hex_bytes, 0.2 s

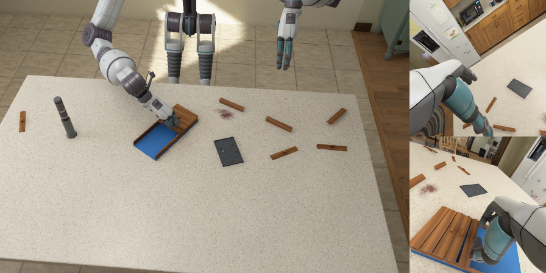R -157 1315 1155, 13 98 14, 76 0 -65, 16, tips 24 33 133, 25 84 135, 9 55 93. L 300 936 1181, -1 100 0, 8 0 100, 119, tips 21 14 152, 30 -130 154, 6 -130 154. Base. Camera 1376, 1 77 63, 100 -1 0

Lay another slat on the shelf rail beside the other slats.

81180385080772D7D9DC4800800800800800800800800800800800800800800800000800800800800800800800800800800800800
